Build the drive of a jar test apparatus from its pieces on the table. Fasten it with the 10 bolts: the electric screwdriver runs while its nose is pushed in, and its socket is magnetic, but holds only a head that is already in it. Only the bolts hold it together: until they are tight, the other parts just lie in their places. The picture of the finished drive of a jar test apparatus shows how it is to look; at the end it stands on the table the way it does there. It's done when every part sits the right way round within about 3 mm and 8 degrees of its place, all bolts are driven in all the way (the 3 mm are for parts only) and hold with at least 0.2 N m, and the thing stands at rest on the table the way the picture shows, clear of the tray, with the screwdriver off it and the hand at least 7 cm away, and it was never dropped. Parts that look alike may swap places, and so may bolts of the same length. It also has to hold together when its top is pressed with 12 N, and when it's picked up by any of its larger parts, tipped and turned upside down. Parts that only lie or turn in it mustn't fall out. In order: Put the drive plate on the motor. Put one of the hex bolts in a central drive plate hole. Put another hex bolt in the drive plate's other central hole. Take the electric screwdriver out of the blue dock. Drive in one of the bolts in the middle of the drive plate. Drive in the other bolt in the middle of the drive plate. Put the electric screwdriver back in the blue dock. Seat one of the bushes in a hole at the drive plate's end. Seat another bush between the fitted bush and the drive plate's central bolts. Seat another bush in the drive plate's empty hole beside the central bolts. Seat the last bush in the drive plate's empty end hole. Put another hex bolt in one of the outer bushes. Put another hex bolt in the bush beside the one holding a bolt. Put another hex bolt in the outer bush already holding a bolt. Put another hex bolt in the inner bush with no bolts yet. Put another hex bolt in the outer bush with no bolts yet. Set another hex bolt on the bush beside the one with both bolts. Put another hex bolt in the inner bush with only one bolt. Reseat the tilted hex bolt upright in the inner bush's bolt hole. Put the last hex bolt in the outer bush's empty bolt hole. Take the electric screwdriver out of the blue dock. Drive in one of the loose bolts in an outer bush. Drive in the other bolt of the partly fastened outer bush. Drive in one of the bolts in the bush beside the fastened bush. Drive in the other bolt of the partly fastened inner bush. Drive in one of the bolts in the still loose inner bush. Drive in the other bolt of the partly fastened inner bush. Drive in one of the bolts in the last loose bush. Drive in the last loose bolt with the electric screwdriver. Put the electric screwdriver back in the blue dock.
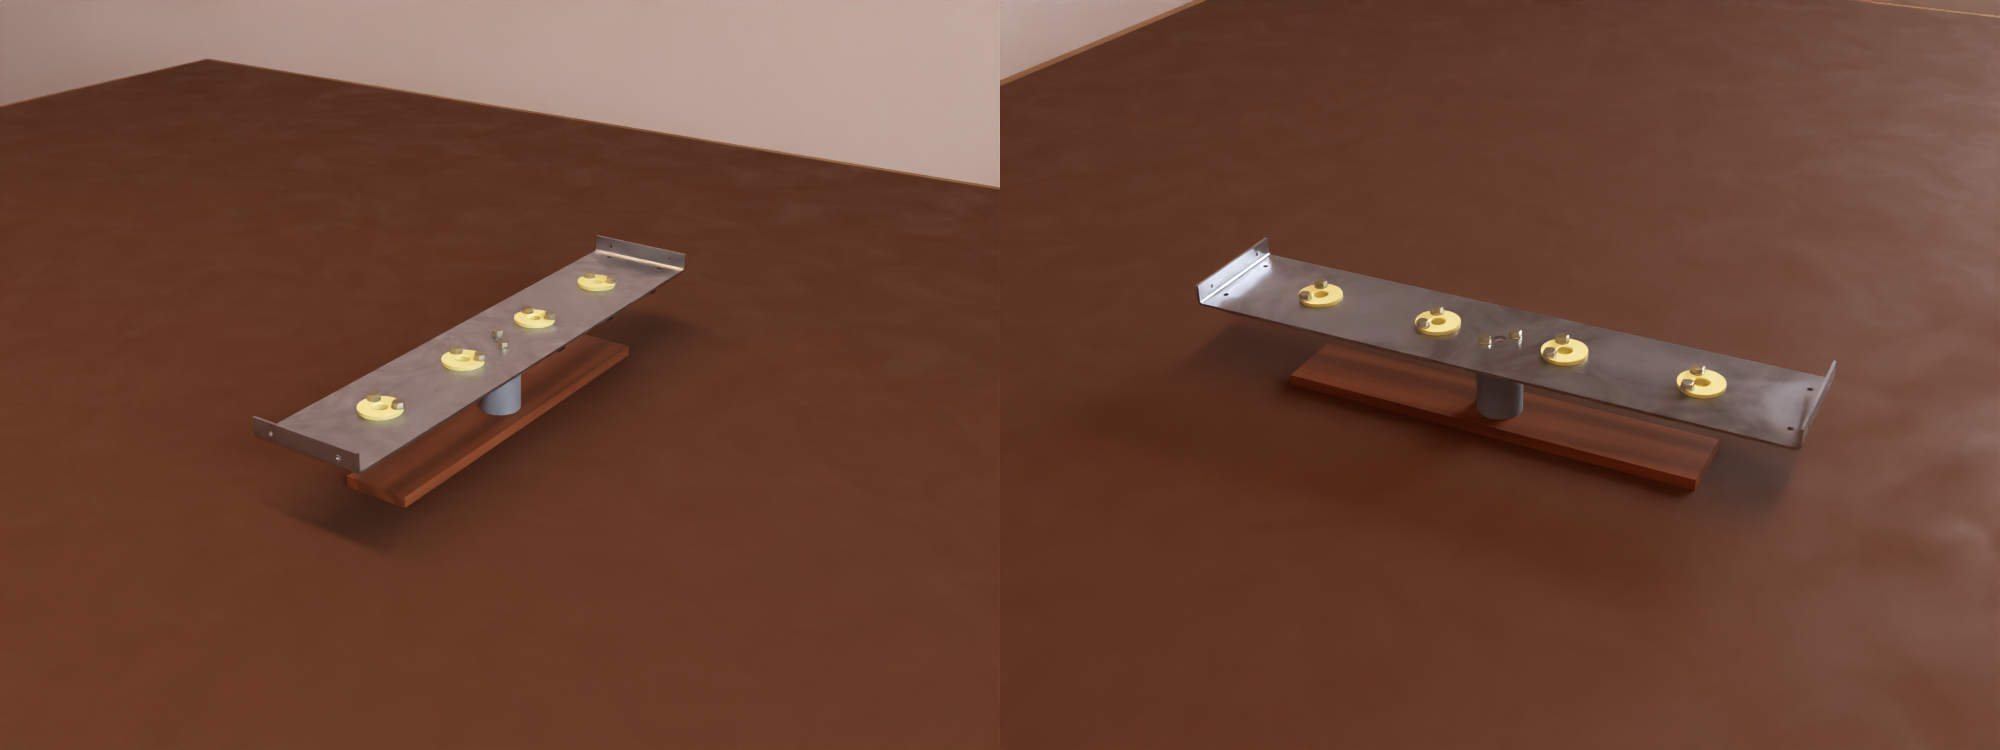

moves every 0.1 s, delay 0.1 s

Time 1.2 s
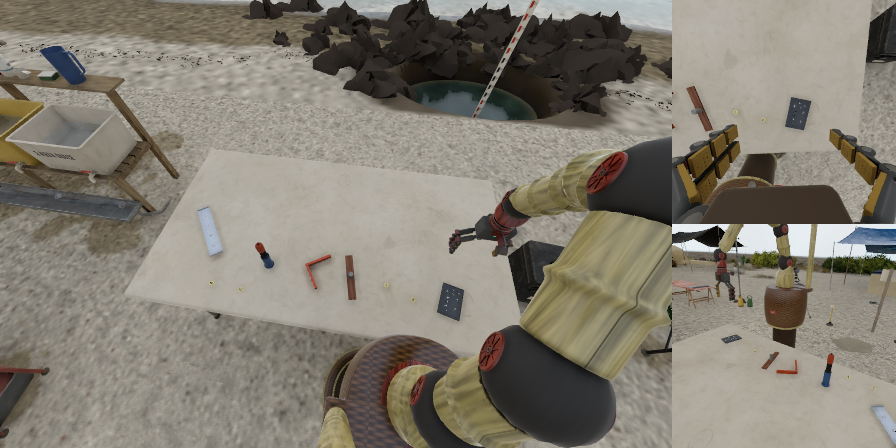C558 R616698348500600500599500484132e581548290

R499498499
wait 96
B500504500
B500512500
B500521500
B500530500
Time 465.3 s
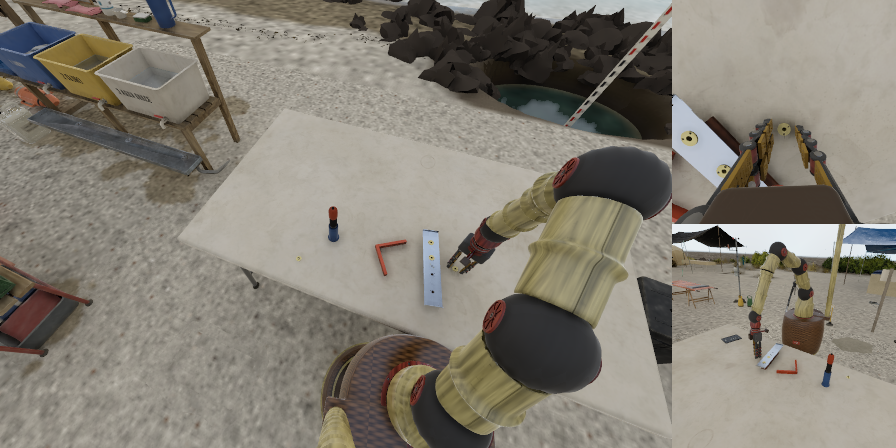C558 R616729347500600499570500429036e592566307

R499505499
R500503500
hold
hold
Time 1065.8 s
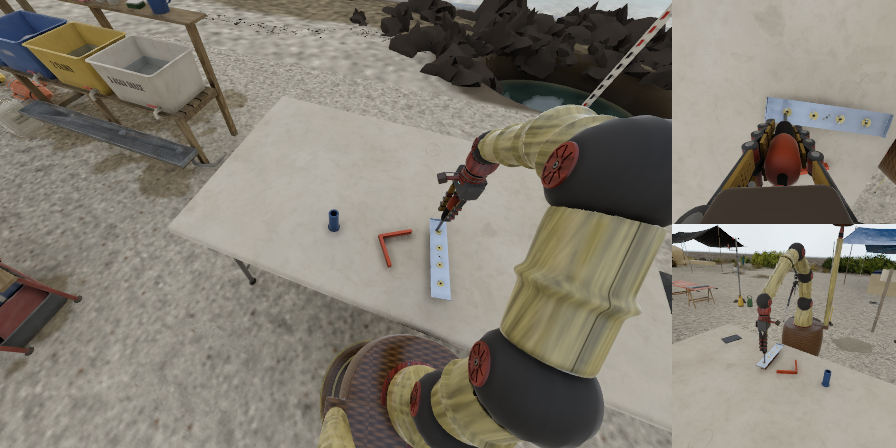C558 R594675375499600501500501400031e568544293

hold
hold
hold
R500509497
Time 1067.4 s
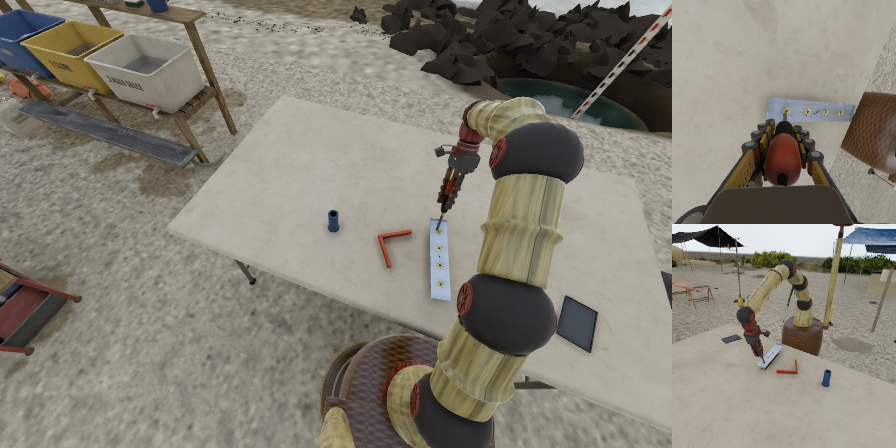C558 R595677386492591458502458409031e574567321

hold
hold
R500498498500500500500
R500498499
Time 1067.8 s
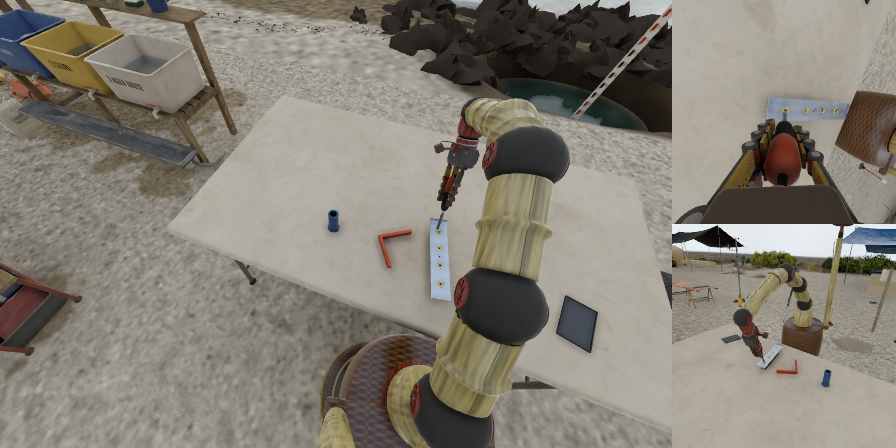C558 R596676387491589455502454411031e575572325

hold
hold
hold
hold
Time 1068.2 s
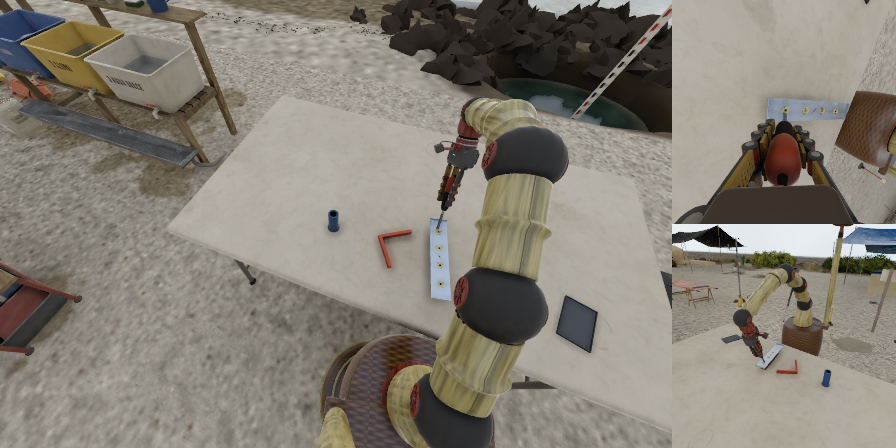C558 R596676388491588454502454411031e575573325

hold
hold
hold
hold
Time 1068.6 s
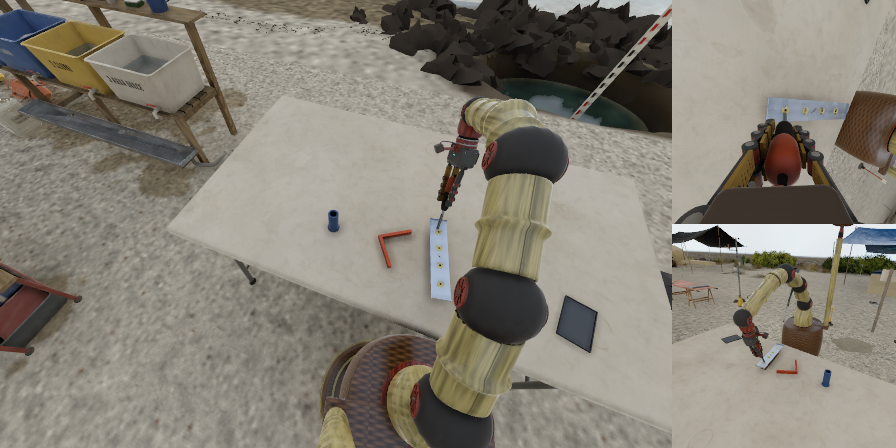C558 R596676388491588454502454411031e575572325

hold
hold
hold
hold
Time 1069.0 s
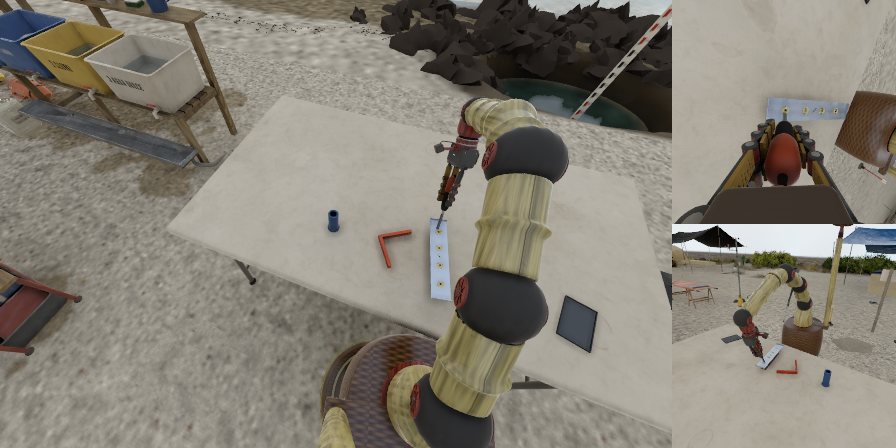C558 R596676388491588454502454411031e575572325

hold
hold
R500496498501499500500
R500493495503497501500
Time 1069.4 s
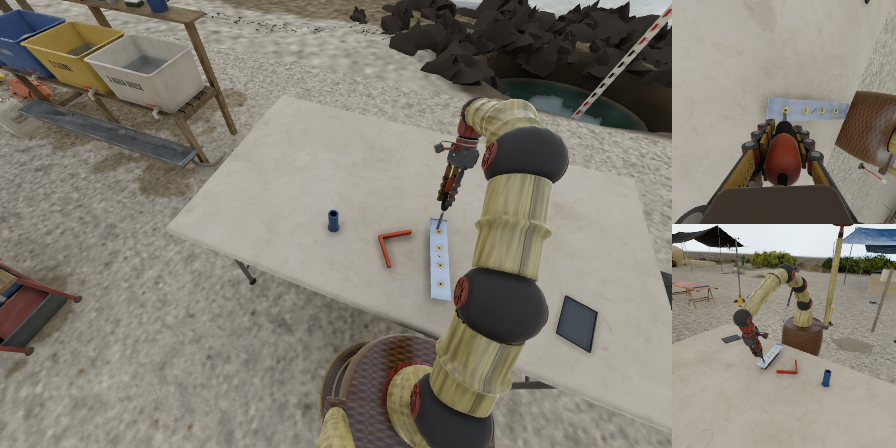C558 R596676388491589454502454411031e575572325

R501490492507495501500
R502490489510493502500
R502491487512491502500
R503493487512490502500
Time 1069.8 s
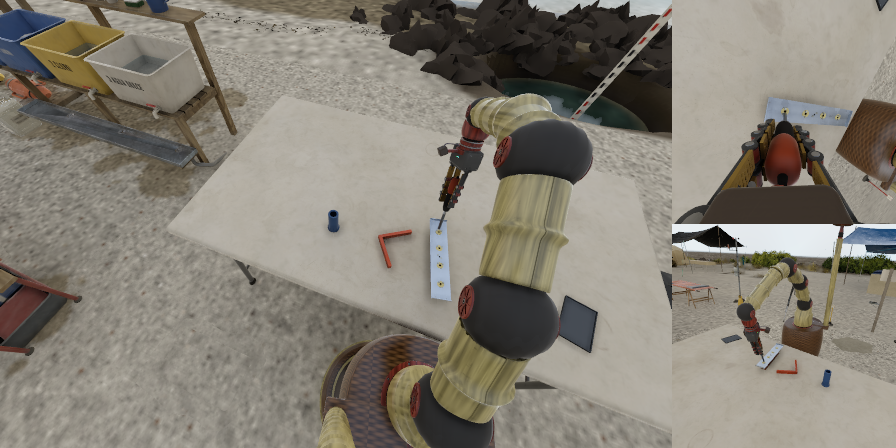C558 R596673384493593464511465407031e574565319

R503493487513490501500
R503493487513490501500
R503492487512489500500
R504492487512489500500
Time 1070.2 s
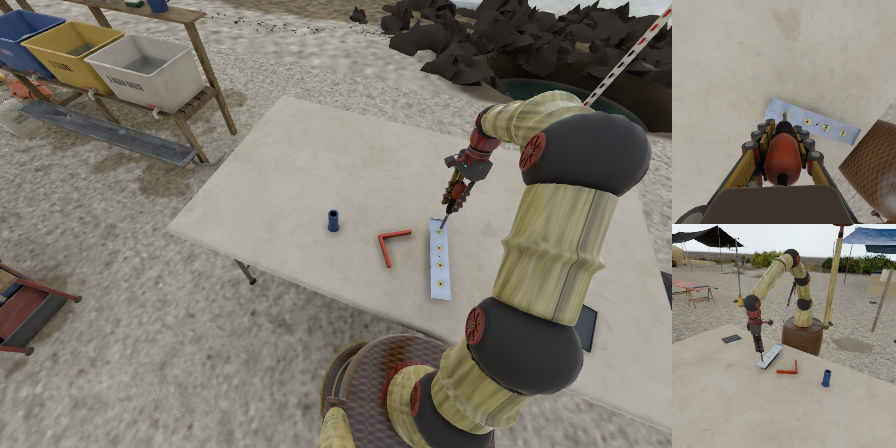C558 R597671380495598481526483405031e572553306

R504493488512490499500
R503495488511491499500
R502497490508492499500
R502501493505495499500
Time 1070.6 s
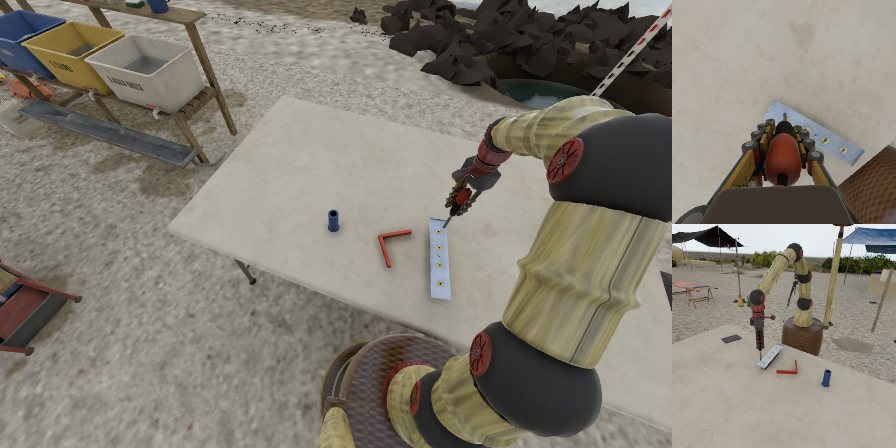C558 R599670375498600498540499408031e570545294

R501503497503497500500
R500502498501499500500
hold
hold
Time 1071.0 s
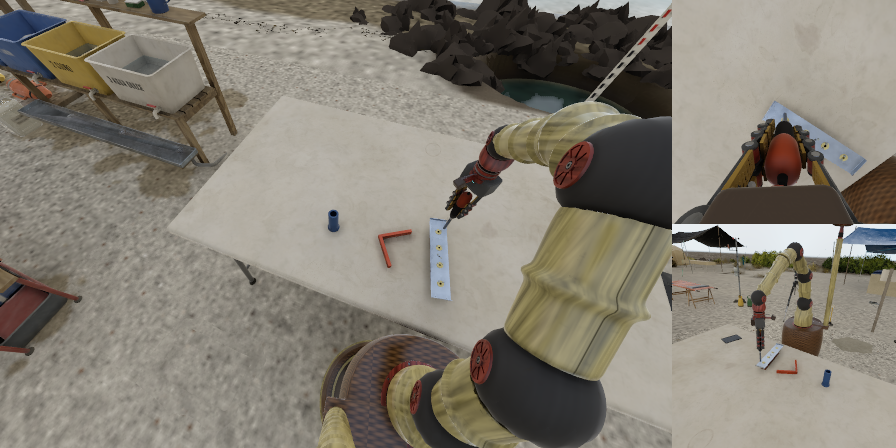C558 R599672374498600501543502410031e570544290

hold
hold
hold
hold
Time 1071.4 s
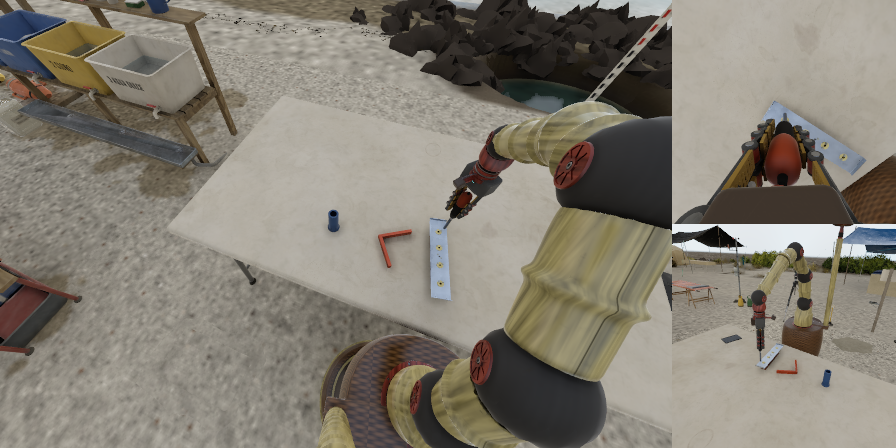C558 R599671374498600501543502410031e570544290

hold
hold
hold
hold
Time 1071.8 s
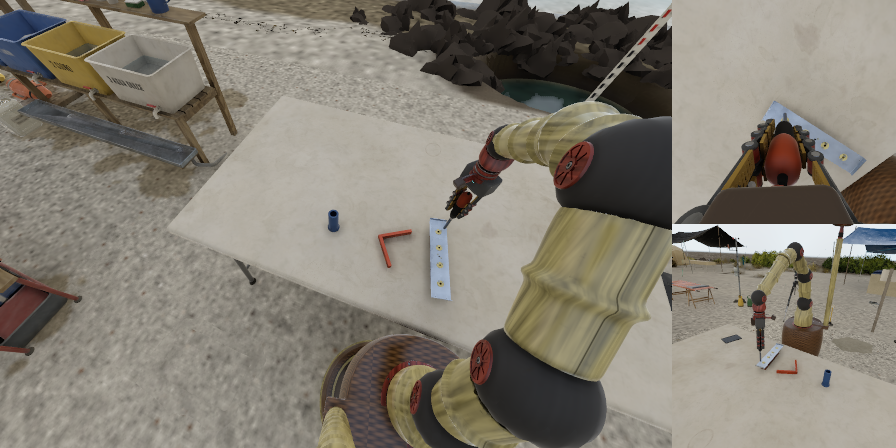C558 R599671374498600501543502410031e570544290

hold
hold
hold
hold
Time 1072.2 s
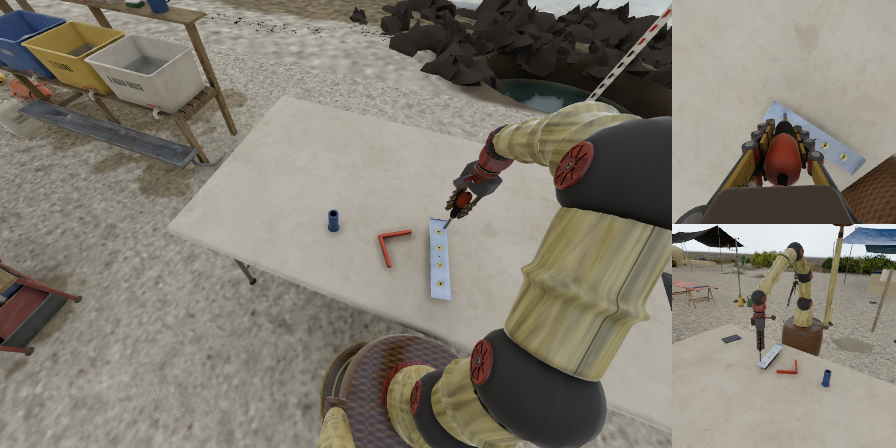C558 R599671374498600501543502410031e570544290

hold
hold
hold
hold
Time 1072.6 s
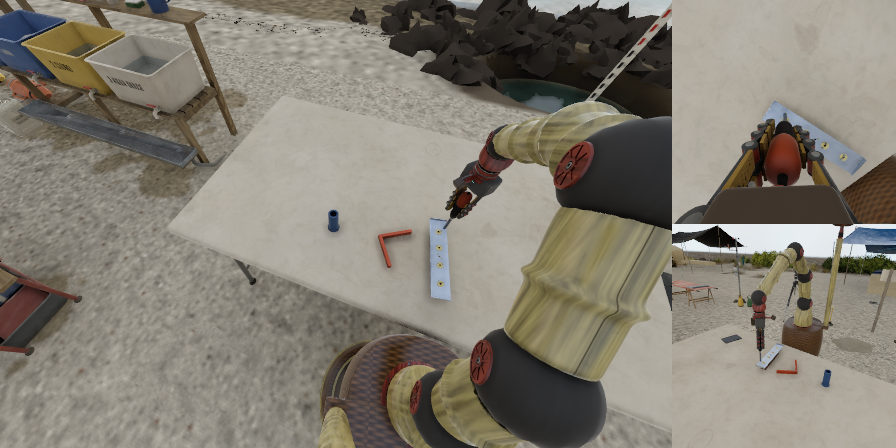C558 R599671374498600501543502410031e570544290

hold
hold
hold
hold
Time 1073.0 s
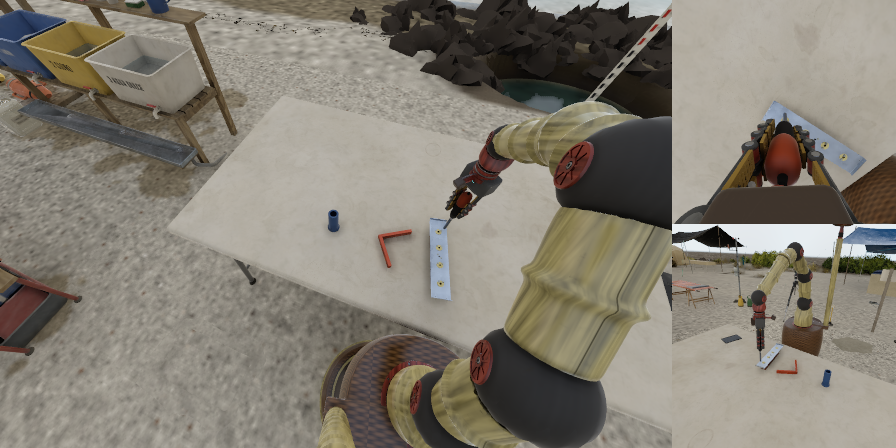C558 R599671374498600501543502410031e570544290

R497498497
R494498495
R493499495
R494499496
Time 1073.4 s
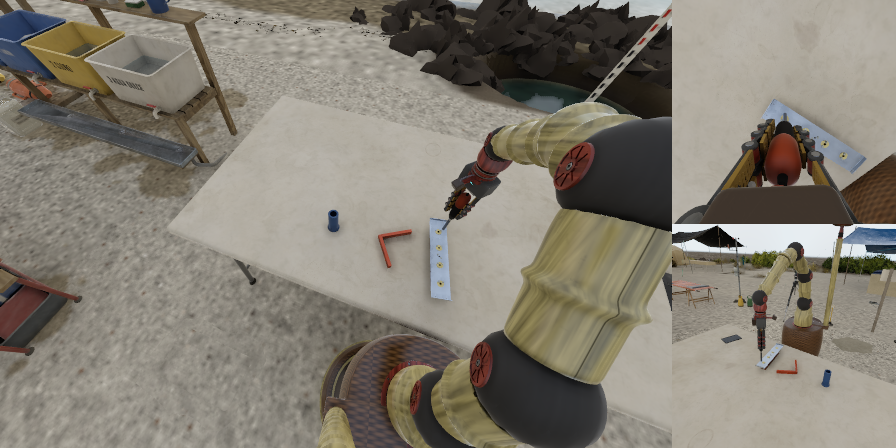C558 R598672373499600501543502410031e569543290

R497499497
hold
hold
hold
hold
